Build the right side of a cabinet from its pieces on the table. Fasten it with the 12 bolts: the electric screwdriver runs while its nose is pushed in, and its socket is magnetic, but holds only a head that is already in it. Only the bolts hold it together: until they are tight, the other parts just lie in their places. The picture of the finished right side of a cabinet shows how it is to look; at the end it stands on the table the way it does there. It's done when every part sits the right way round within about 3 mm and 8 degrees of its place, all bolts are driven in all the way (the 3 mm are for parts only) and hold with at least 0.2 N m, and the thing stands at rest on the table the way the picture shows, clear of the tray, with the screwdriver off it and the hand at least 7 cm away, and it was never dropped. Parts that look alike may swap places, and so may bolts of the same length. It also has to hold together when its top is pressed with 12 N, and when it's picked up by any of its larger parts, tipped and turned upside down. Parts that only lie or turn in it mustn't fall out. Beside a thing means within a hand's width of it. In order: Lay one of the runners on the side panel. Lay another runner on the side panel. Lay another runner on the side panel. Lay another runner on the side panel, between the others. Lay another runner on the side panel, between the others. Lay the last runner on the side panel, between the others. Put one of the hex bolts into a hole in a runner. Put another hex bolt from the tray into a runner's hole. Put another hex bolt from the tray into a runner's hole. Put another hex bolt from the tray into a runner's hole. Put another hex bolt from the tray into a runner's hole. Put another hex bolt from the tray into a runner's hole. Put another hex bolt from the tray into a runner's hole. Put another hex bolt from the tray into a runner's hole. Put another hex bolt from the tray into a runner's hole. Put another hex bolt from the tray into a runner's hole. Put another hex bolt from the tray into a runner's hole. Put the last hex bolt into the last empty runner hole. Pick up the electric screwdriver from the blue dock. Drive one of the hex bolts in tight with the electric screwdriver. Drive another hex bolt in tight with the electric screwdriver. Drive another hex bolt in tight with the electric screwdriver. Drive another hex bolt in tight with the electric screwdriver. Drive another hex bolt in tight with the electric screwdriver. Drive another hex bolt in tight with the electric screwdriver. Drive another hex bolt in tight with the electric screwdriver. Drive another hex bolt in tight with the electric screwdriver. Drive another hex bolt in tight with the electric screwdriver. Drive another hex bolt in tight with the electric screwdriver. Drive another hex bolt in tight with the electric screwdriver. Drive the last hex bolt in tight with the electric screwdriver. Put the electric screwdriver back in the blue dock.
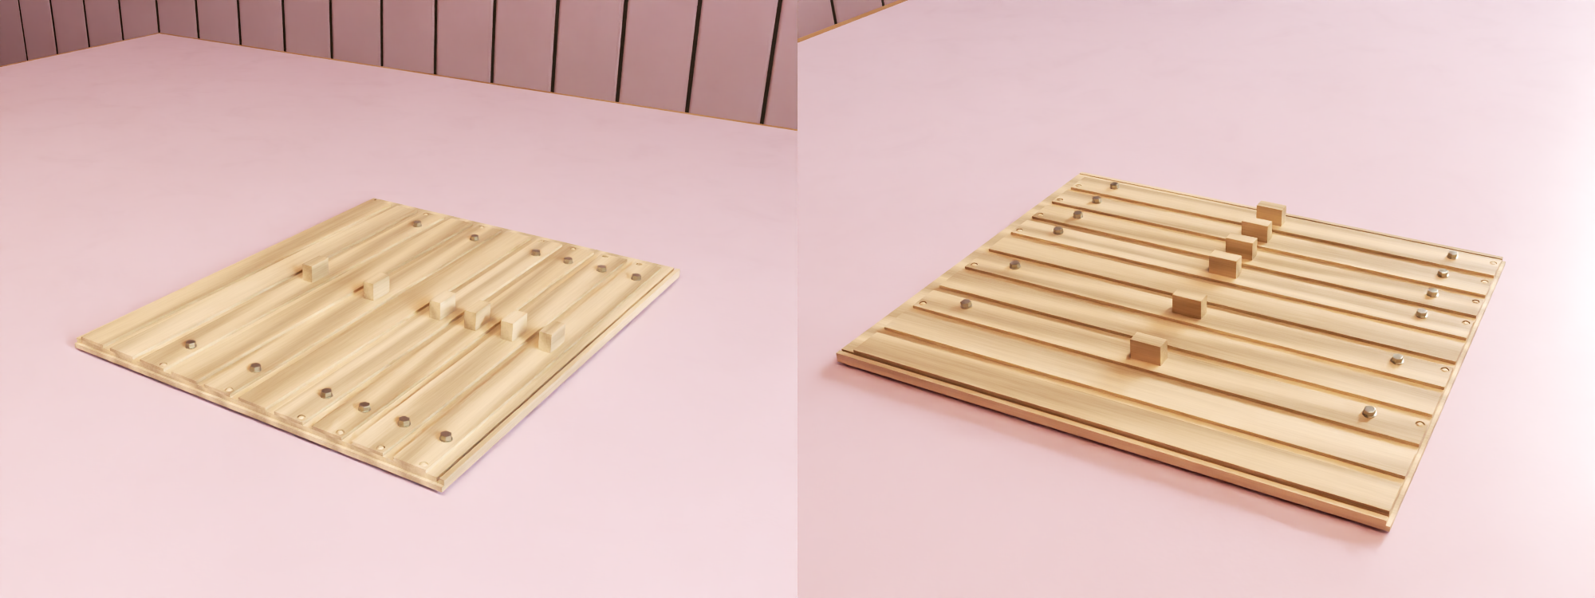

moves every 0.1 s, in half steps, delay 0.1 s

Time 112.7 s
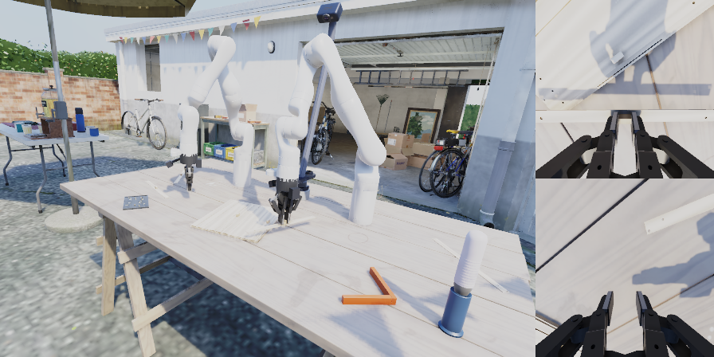C516 R416602551500600500469500595032e447452572 L519602479500600500582500557017e543459519

R409498562500482500500 L417498549500474500500
R407498560500480500500e445510532 L415498551502472500500
R411500562500480500500 L417498549502472500500
R411500558500480500500 L415498551500472500500
R411498558500482500500 L413496553500472500500
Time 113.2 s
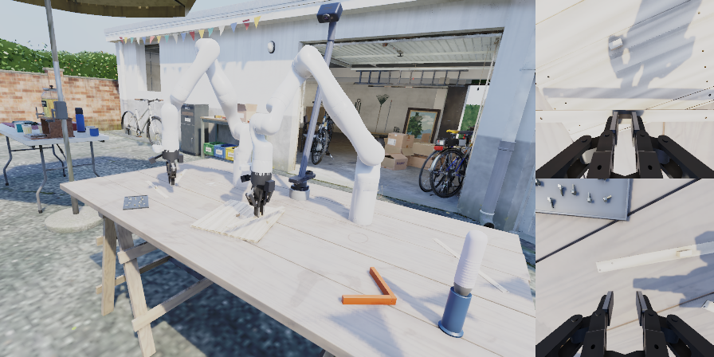C516 R392602566500600499452500588032e431454581 L497601491500600500565501576017e535467534

R421500552500484500500 L414498555502472500500
R430498546500486502500 L417498551502472502500
R449498531500490502500 L422498548500474500500e472546538
R468498520500494500500 L431498542500478500500
R486500510 L450500529500484500500
